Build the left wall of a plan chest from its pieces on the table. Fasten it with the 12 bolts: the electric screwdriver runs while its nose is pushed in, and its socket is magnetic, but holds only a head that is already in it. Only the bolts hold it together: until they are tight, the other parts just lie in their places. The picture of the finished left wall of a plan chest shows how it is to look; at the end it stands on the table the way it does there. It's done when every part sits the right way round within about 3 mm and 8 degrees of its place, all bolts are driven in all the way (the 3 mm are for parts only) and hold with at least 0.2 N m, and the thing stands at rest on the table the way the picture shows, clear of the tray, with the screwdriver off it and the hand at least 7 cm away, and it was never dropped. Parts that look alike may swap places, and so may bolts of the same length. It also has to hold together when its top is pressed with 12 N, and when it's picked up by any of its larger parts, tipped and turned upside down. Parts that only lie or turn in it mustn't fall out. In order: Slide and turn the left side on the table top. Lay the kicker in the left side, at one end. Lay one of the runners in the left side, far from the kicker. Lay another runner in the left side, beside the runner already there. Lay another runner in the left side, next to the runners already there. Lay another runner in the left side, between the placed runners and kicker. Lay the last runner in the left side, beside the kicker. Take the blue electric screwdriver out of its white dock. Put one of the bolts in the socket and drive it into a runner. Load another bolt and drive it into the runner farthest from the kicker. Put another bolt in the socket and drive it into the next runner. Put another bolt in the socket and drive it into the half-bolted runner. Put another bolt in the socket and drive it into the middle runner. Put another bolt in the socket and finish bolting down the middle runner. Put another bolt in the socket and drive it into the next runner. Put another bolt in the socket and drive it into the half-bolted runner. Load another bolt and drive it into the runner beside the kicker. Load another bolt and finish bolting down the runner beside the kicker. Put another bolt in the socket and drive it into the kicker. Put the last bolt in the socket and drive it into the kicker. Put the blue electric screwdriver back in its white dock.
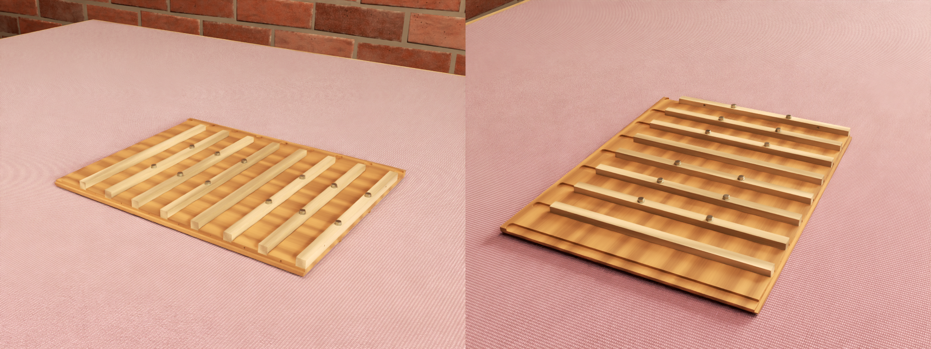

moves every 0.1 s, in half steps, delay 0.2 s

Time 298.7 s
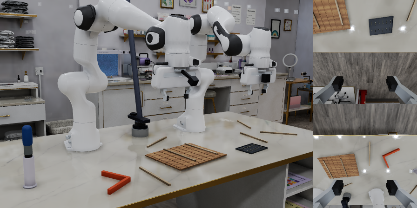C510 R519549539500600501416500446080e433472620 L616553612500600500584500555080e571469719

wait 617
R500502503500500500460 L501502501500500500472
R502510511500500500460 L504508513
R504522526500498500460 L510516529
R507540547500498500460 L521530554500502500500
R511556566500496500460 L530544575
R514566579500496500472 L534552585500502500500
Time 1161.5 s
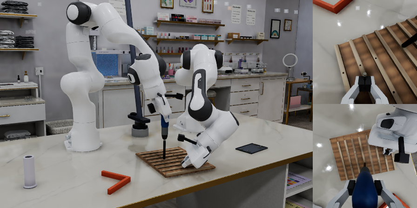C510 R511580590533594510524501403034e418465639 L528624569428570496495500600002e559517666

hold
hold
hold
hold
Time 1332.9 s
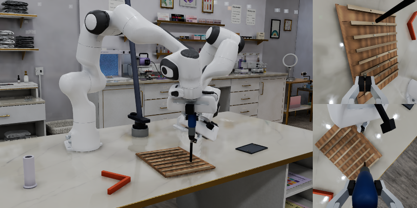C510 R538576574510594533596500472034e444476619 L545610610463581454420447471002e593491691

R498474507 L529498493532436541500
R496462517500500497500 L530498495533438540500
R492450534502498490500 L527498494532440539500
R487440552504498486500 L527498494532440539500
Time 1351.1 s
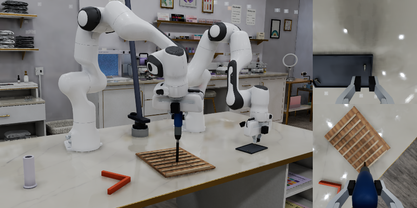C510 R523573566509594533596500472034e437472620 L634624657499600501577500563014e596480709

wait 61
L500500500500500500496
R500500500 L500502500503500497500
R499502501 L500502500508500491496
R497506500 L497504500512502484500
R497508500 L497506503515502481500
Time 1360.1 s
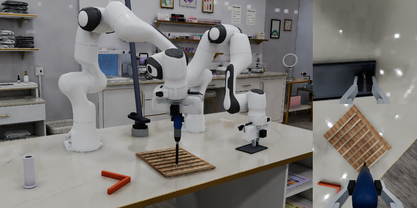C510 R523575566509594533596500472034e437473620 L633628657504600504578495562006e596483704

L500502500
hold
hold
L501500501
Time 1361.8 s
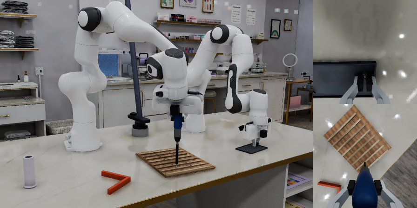C510 R523575566509594533596500472034e437473620 L633629657500600500578500562006e599483707

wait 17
R499498501
hold
hold
hold
hold
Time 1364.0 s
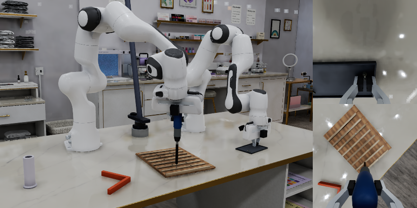C510 R522575566509594533596500472034e437473620 L633629657500600500578500562006e599483707

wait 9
R500500500
hold
R500502500
R500500500
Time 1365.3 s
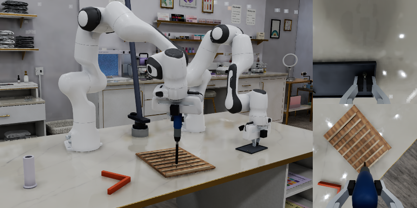C510 R522575566509594533596500472034e437473620 L633629657500600500578500562006e599483707

hold
R500500500
hold
hold
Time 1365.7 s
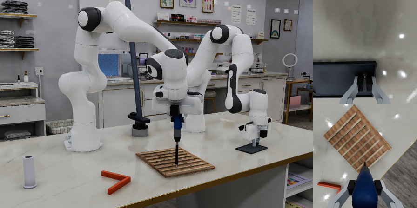C510 R522576566509594533596500472034e437473620 L633629657500600500578500562006e599483707

R500500500
R500500500
hold
R500500500
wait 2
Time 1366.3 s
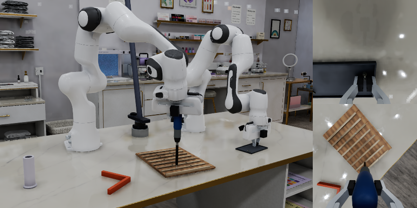C510 R522576566509594533596500472034e437473620 L633629657500600500578500562006e599483707

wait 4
R500498500501500501500
hold
hold
L500500500500500500497
R500500500
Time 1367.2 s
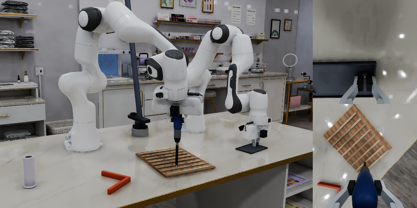C510 R522576566509594533596500472034e437473620 L633629657500600500578500562006e599483707

R500504500
R500508500
R500510500
R500510500e499502490
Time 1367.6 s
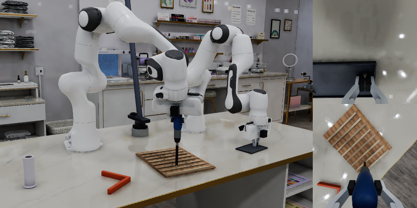C510 R523577566509594533596500472034e438473620 L633629657500600500578500562001e599483707

R499510501 L500500500500500500505
R497510500
R499510501
R499510501
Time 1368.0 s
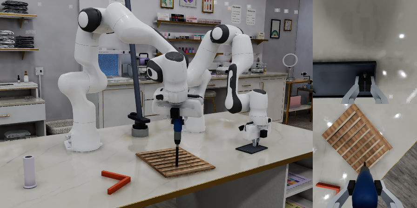C510 R523578566509594533596500472034e438473618 L633629657500600500578500562002e599483707

hold
hold
R499508501
hold
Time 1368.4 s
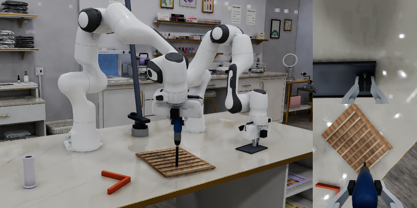C510 R523579566509594533596500472034e438474618 L633629657500600500578500562002e599483707

R499510501
hold
hold
hold
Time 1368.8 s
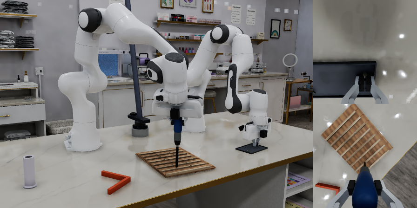C510 R523579566509594533596500472034e438474618 L633629657500600500578500562002e599483707

hold
R497506503
hold
R499504501
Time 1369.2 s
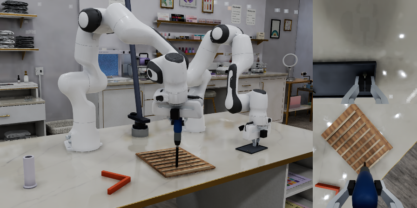C510 R523579566509594533596500472034e438474618 L633629657500600500578500562002e599483707

R499502501
hold
hold
hold
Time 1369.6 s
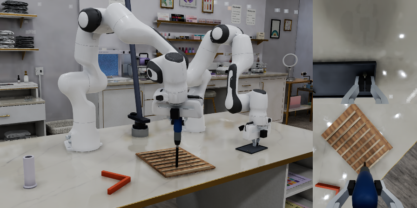C510 R523579566509594533596500472034e438473618 L633629657500600500578500562002e599483707

hold
hold
hold
hold
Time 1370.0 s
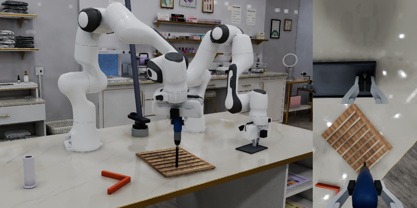C510 R523579566509594533596500472034e438473618 L633629657500600500578500562002e599483707

hold
hold
hold
hold
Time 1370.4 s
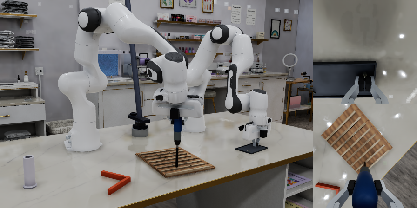C510 R523579566509594533596500472034e438473618 L633629657500600500578500562002e599483707

hold
hold
hold
L500496500
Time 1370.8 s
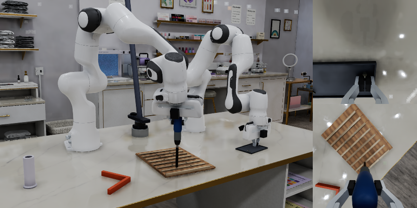C510 R523579566509594533596500472034e438473618 L633629657500600500578500562002e599483707

L500488500
L493478498
L478468496
L454462493500498503500
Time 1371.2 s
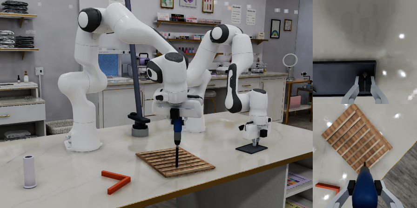C510 R523579566509594533596500472034e438473618 L633628657500600500578500562002e599483707

L428464489498496504500
L410470487497494505500
L400472485497494508500
L400478482495492510500
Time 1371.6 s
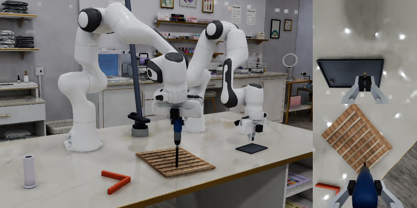C510 R523579566509594533596500472034e438473618 L624621656499600499577501564002e592477711

L401486479494490511500
L399492475495486512500
L398492470495482515500
L399496465496478517500
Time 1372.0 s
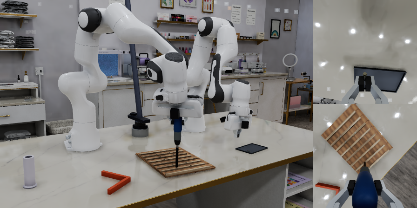C510 R523579566509594533596500472034e438473618 L603616652493600495572508568002e583473714

L400498458495472518500
L402500451496468520500
L405500445497462521500
L407502438499458523500
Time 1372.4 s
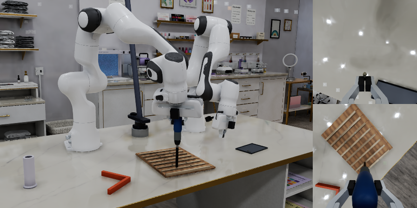C510 R523579566509594533596500472034e438473618 L585615646485598491561517578002e579473712

L410502433502456523500
L416502430503456524500
L418502429504454526500
L418502429507454526500
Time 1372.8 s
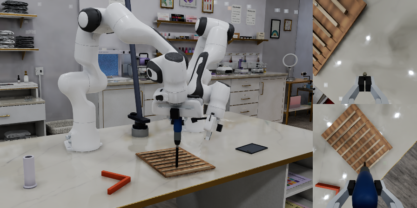C510 R523579566509594533596500472034e438473618 L565615635474595483532525591002e580477704

L416502427508454527500
L421500426508454527500
L423500426510454526500e504544451
L425500428511456525500
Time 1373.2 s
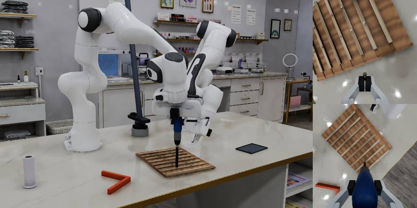C510 R523579566509594533596500472034e438473618 L545615618462589477491521597002e581484694

L426500429511458528500
L430502437510466523500
L439508447506478516500
L450516462502488509500
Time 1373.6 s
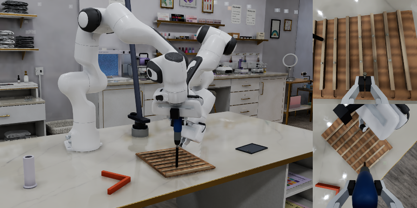C510 R523579566509594533596500472034e438473618 L528615603454584471457507590002e580492684

L465524473
L478524482
L491522490
L499518496
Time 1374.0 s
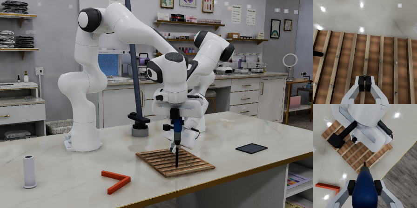C510 R523579566509594533596500472034e438473618 L517619595450581469446499584002e575500676

L500512500
L501508499
L501506499
L500506500
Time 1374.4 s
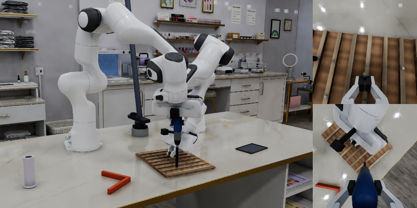C510 R523579566509594533596500472034e438473618 L516622593450581468447500584002e575503674

hold
L499504501
hold
hold
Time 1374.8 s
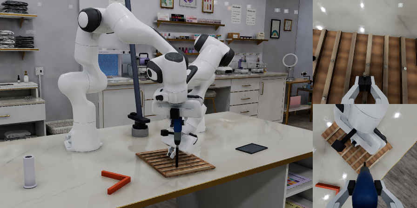C510 R523579566509594533596500472034e438473618 L516623593450581468446500584002e575504673

L500502500
hold
L501504501
hold
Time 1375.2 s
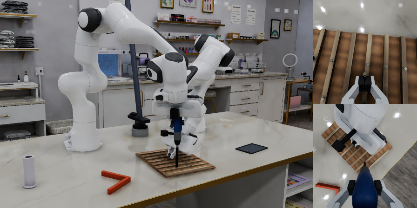C510 R523579566509594533596500472034e438473618 L516624593450581468446500584002e575505673

L501506501
L501508501
hold
hold
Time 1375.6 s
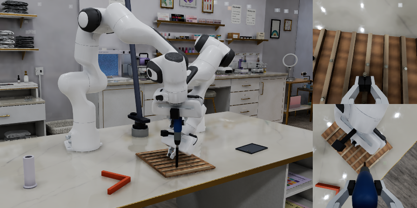C510 R523579566509594533596500472034e438473618 L516624593450581468447501585002e576505673

hold
hold
hold
hold
